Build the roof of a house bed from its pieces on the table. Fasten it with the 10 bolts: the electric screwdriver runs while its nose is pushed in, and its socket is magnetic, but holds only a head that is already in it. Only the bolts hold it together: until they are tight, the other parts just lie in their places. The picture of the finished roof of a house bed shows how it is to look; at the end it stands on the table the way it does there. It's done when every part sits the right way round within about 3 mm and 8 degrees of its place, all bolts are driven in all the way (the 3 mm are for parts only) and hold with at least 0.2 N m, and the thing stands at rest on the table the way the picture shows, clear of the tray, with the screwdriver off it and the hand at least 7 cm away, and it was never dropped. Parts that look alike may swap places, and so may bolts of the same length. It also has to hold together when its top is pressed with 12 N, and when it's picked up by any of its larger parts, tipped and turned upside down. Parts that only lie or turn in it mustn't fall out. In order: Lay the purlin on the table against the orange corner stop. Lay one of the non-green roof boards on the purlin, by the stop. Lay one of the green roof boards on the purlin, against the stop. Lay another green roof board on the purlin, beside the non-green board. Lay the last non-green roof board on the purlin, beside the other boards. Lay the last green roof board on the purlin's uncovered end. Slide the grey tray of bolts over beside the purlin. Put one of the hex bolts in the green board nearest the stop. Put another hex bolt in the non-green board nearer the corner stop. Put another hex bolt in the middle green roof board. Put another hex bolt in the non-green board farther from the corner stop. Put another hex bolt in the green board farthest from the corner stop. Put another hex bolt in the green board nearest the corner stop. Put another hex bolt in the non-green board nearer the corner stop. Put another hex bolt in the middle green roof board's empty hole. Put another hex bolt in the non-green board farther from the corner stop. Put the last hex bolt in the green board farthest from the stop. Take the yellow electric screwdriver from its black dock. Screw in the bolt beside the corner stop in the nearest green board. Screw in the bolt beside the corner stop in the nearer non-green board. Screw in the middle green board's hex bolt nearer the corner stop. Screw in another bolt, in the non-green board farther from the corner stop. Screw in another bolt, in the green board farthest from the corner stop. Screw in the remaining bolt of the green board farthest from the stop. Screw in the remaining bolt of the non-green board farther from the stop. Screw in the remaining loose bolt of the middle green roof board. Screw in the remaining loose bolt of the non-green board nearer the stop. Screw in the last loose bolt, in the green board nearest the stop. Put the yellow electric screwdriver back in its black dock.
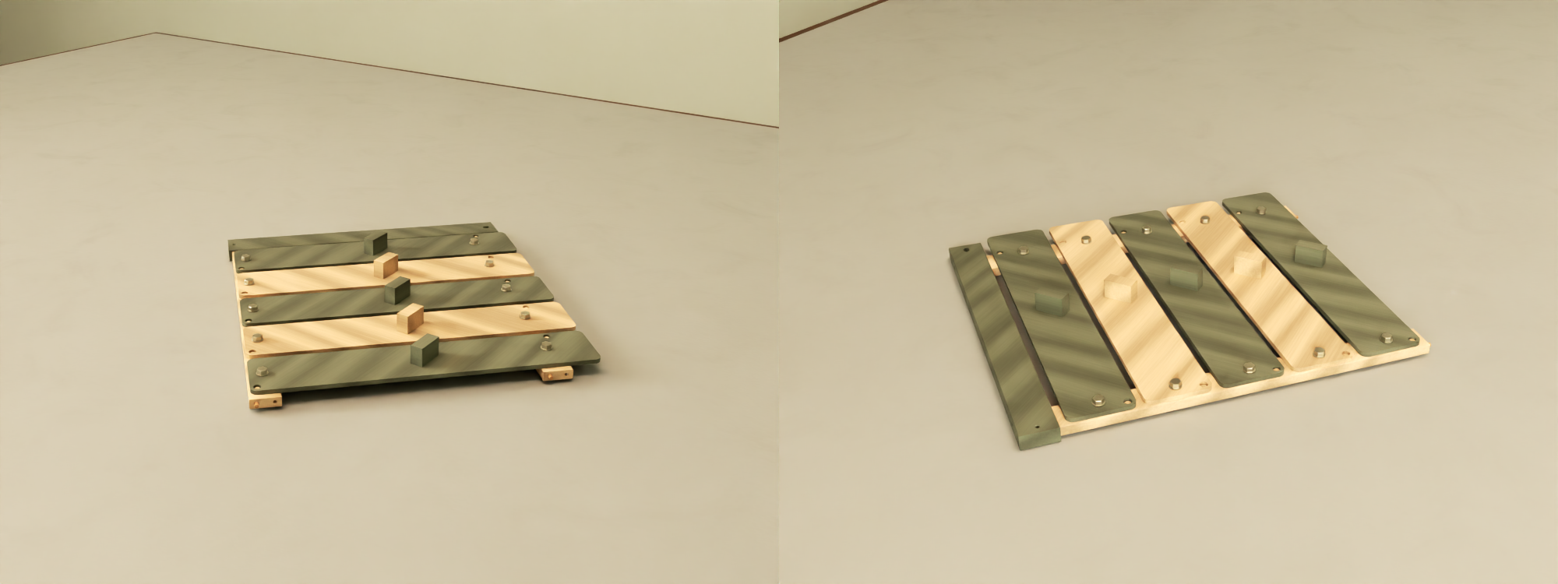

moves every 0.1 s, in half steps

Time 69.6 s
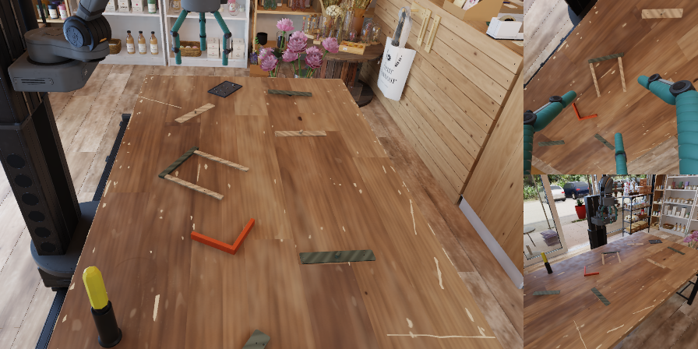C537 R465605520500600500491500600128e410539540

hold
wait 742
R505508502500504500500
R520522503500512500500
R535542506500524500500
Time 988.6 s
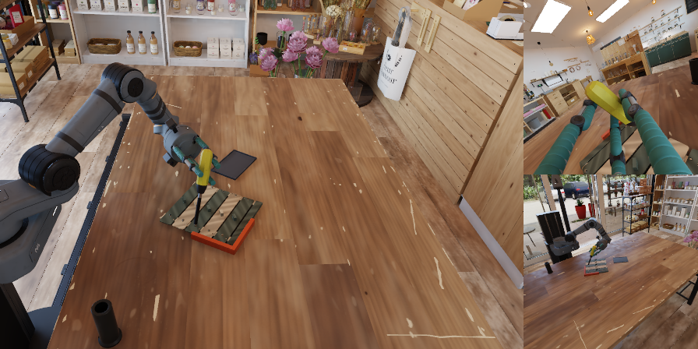C537 R474662464554498416421467449045e415616497

hold
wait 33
R496496497502500499500
R487492489510500497500
R478486480519500494500
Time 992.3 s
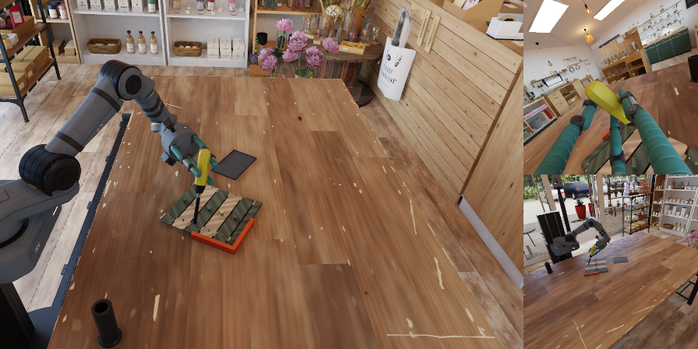C537 R473661463555501416420471447045e414613496

R468480474527500492500
R461480471533502489500
R458484473533502489500
R461488476527502492500
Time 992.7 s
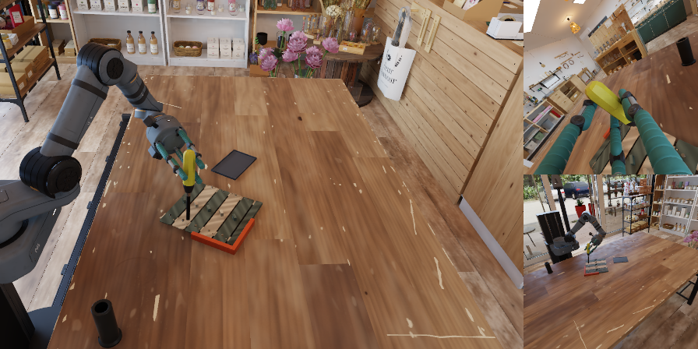C537 R464657457556517419419491442045e407599487

R470494482522502495500
R480498488514504497500
R488500491508504498500
R494500494505502497500
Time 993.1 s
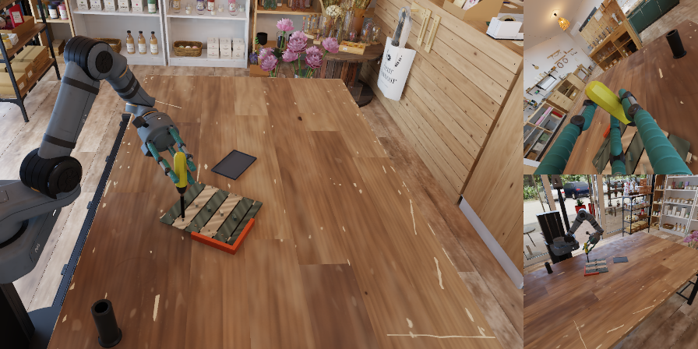C537 R460657454555523420418499443045e403593481

R495500496504500498500
R496502497
R497502499502500499500
R499502498
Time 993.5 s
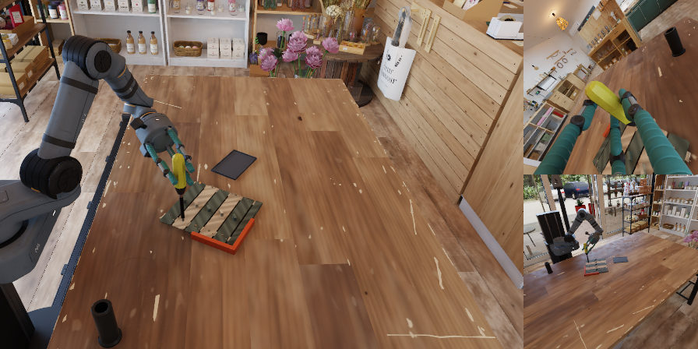C537 R460658454556524421418501443045e403593480

R499500498
hold
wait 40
R500502500
R499504498
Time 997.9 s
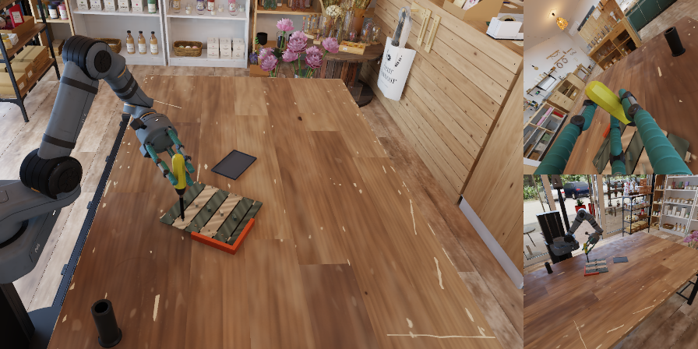C537 R460658453556524421418501443045e403593480

R497504499
R498504501
hold
R500504500
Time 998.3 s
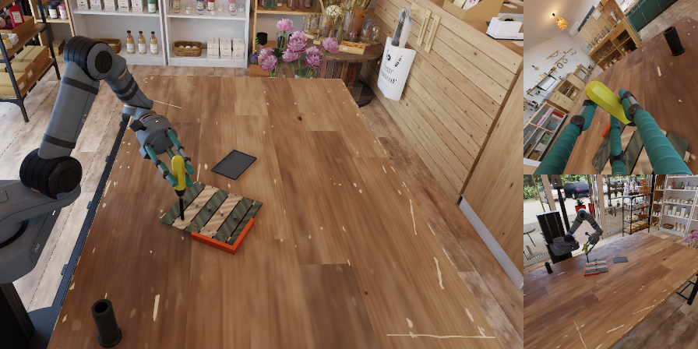C537 R459659453556524420418501443045e403594481

hold
R498504501
hold
hold
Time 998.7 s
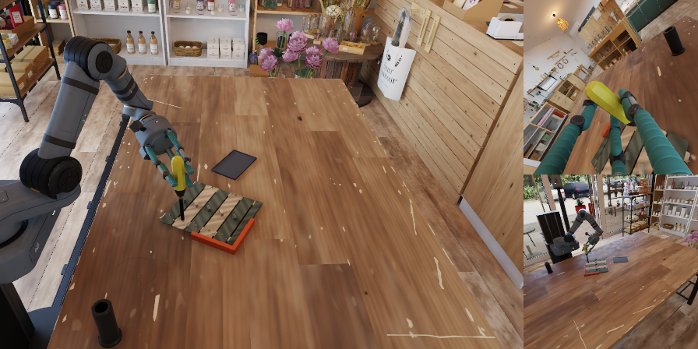C537 R459659453556524420418501443045e403594481

hold
hold
hold
hold
hold
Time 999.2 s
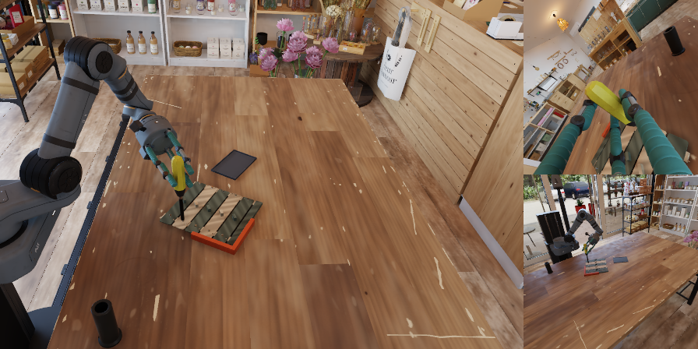C537 R459659453556523420418501443045e403594481

hold
hold
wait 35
R500504500
R500506500
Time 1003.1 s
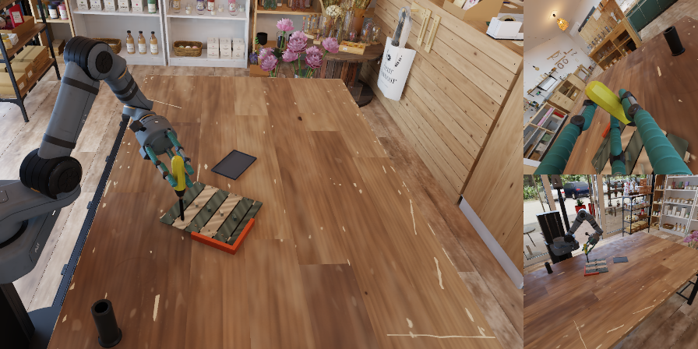C537 R459659453556524420418501443045e403594481

R500506500
R500508500
hold
R498506501
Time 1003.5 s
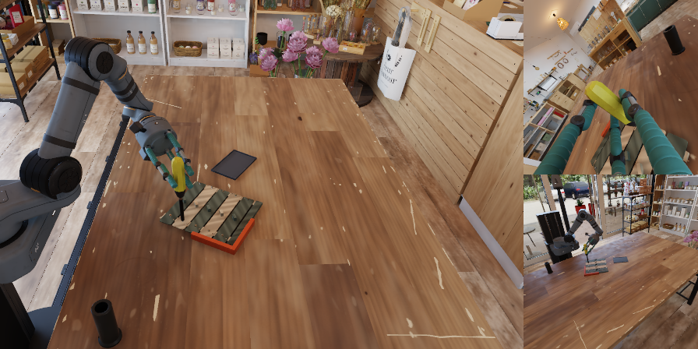C537 R459660453556524421418501443045e403594481

R500508500
hold
R500506500
R500508500
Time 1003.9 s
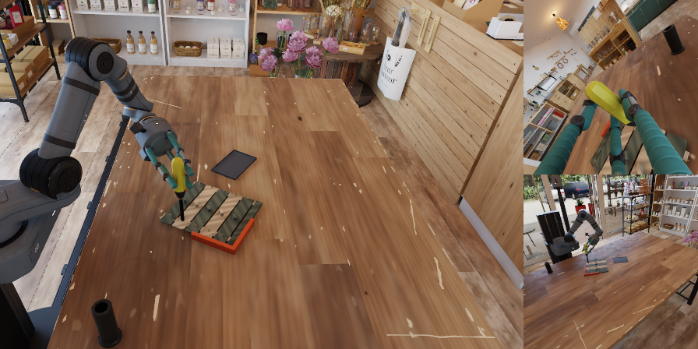C537 R459660453556524421418501443045e403594482

hold
R500508500
R500510500
hold
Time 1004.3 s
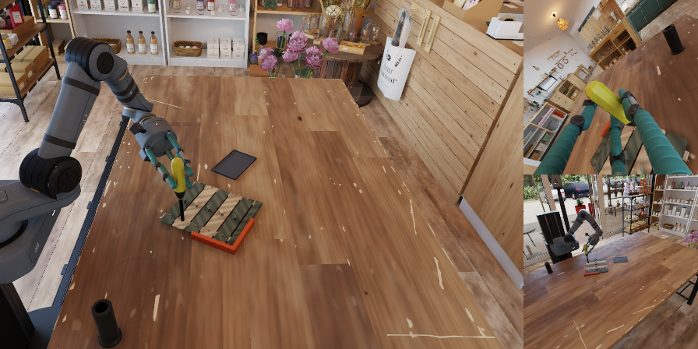C537 R459660453556523421418501443045e404595482

hold
hold
hold
hold
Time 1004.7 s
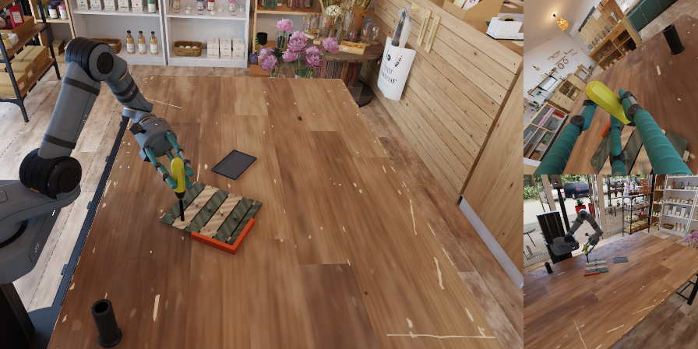C537 R459661453556523421418501443045e404595482

R500510500
hold
hold
R502510499
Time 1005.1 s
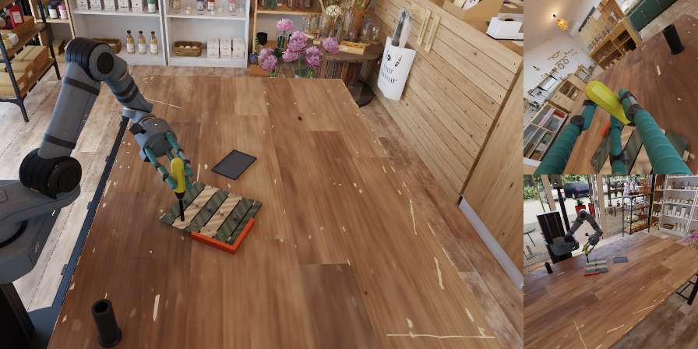C537 R459661453556523421418502443045e404595482

hold
hold
hold
R500510500
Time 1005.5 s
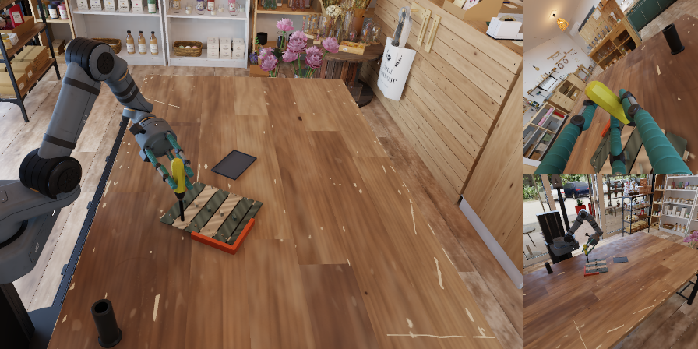C537 R459661453556523421418501443045e404595482

hold
hold
R503510501
hold
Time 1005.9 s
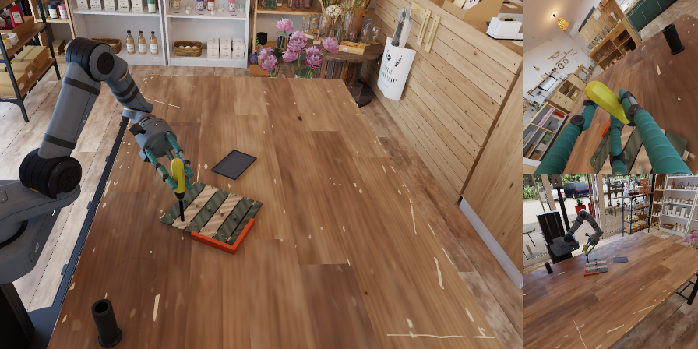C537 R459661453556523420418501443045e404595482

R500510500
R500510500
hold
hold
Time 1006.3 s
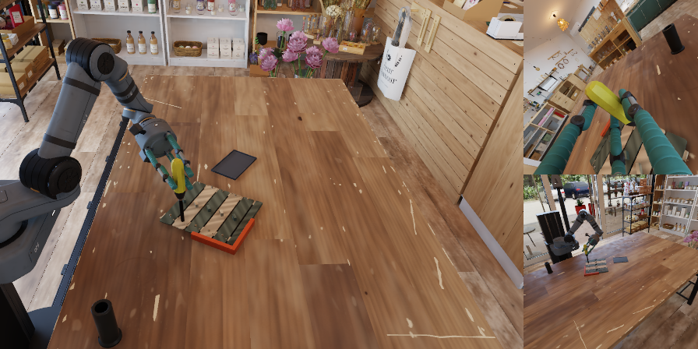C537 R459661453556523421418501443045e404595483

R502510499
hold
hold
R500512500
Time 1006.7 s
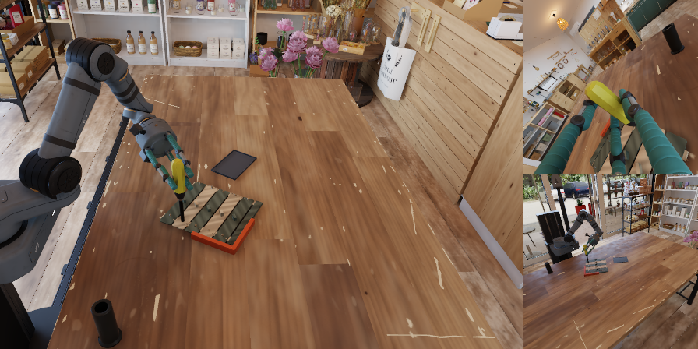C537 R459661453556523421418501443045e404595482

hold
hold
R502510499
hold
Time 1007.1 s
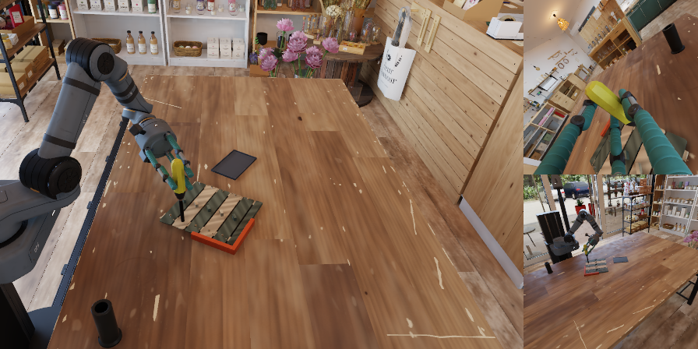C537 R459661453556523421418501443045e404595482

hold
hold
hold
hold
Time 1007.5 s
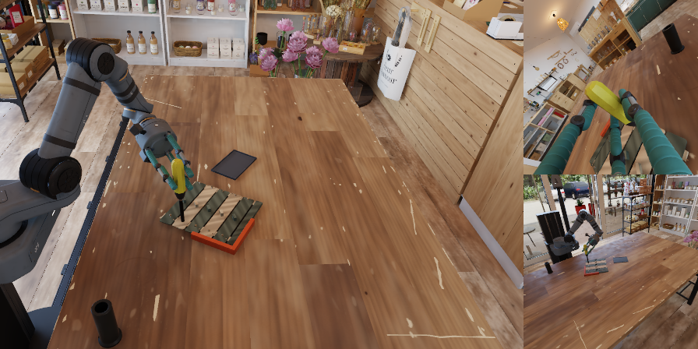C537 R459661453556523421418501443045e404595482

hold
hold
hold
hold
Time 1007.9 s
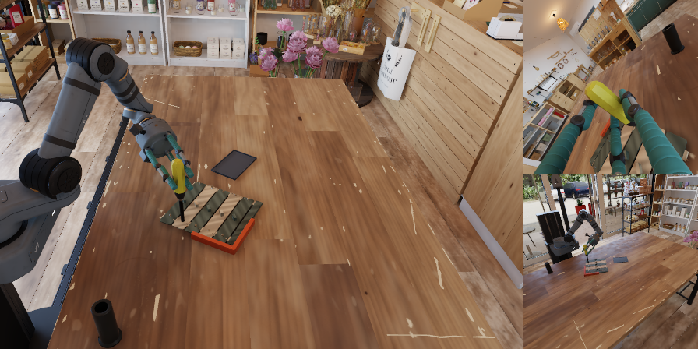C537 R459661453556523420418501443045e404595482

hold
hold
hold
hold
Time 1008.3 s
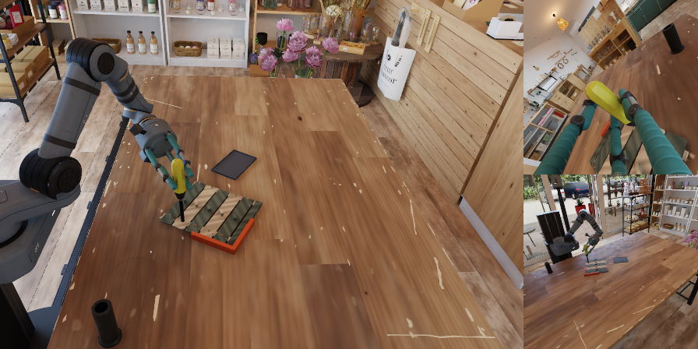C537 R459661453556523420418501443045e404595482

hold
hold
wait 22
R503502501
R507496501498500505500
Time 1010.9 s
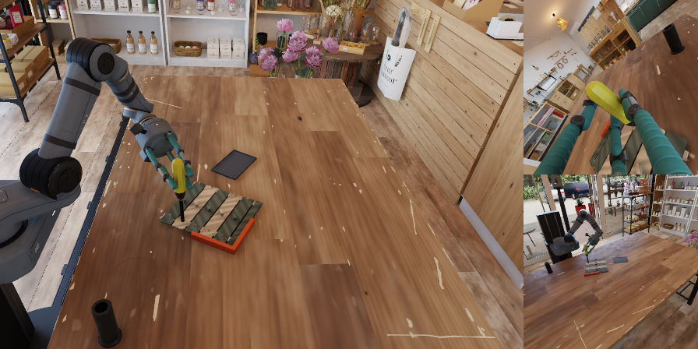C537 R460661453556524420418500443045e404595482

R516498512491500512500
R523504521482500517500
R527508528478500521500
R528510530476498522500
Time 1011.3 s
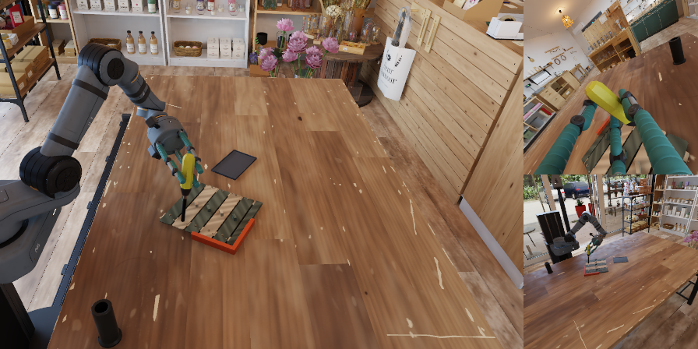C537 R465661458551520417419481445045e408600487

R526514531476498522500
R524516528478498521500
R518514520483498519500
R511508512487498514500
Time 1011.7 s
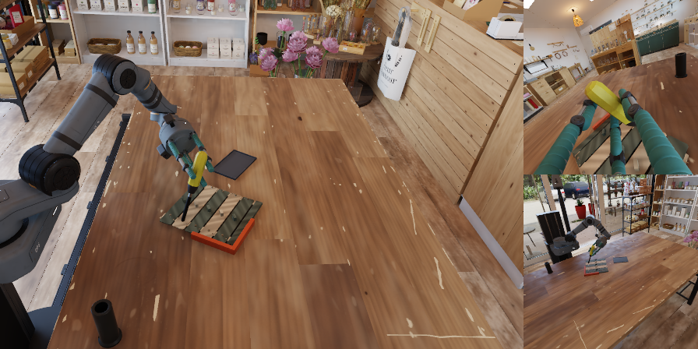C537 R470664464550514414423462449045e412609494

R505498504
R500492500
R499492498
R500496500
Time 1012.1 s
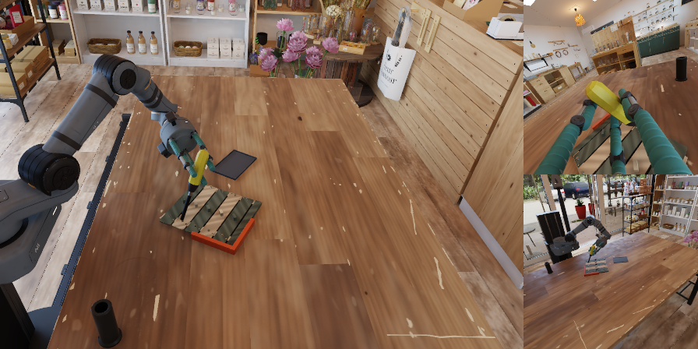C537 R470663464550514414424459449045e412609494

hold
hold
hold
hold
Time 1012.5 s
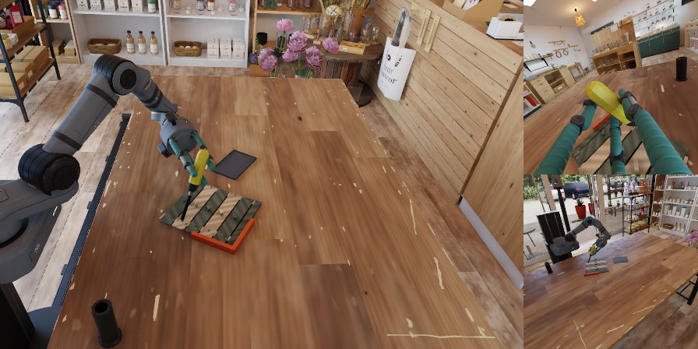C537 R470663464550513414424459449045e412609494

hold
hold
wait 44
R495498498502500499500
R483494494508500493500
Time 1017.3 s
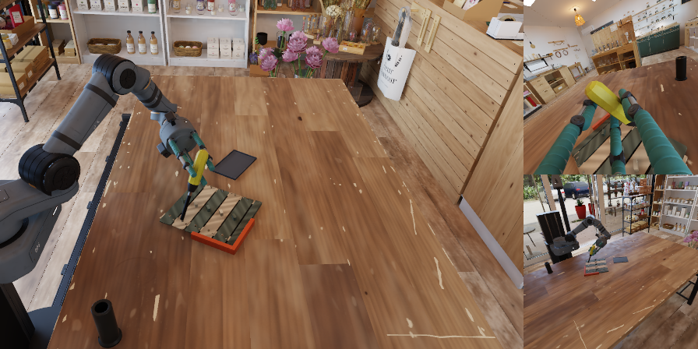C537 R469662464550514415423461449045e412609494

R467488491514500488500
R452480483522500481500
R443476479526500477500
R442480477524502478500
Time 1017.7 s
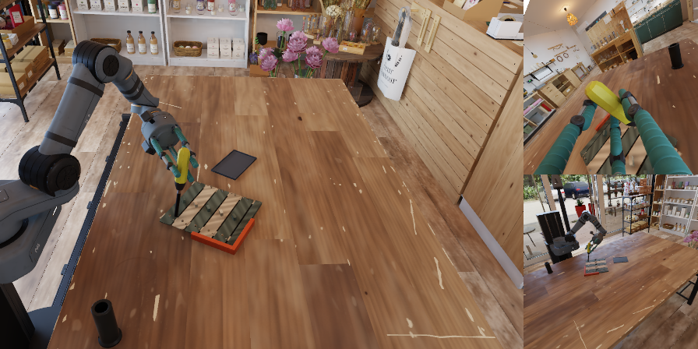C537 R459658460554521418420483443045e404599488

R448486481522504481500
R463492486517504486500
R475496491510504490500
R484498495505502493500
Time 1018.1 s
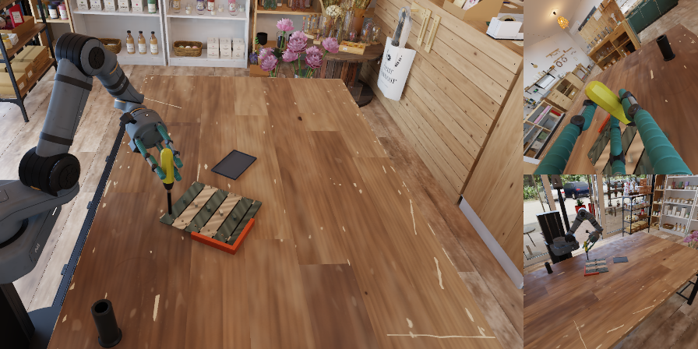C537 R451657457555524420418498443045e398593483

R487500498503500496500
R492502498504500498500
R495502498
hold
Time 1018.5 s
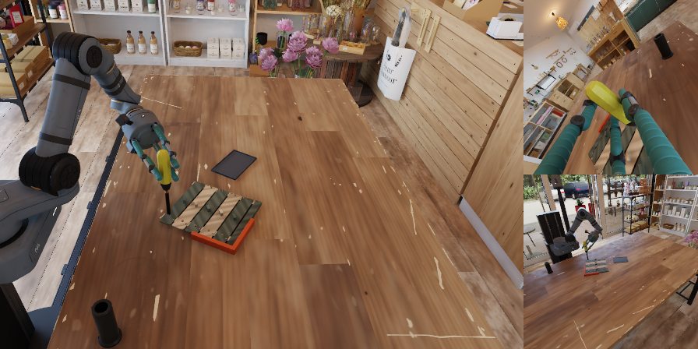C537 R449657457556525421418500443045e396592483

hold
R500500500
R500502500
hold
hold
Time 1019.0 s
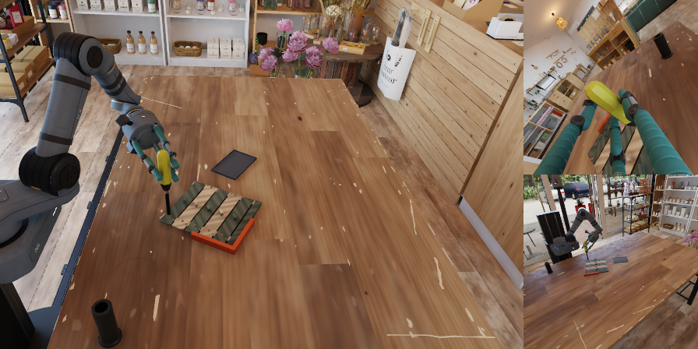C537 R449658457556525421418500443045e396592483

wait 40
R500500500
R500502500
R502504499
hold
R500502500
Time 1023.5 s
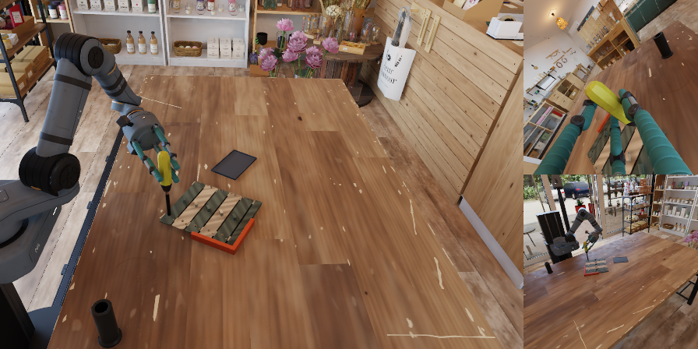C537 R450659457556525421418500443045e397593483

R498504501
R498506501
hold
hold
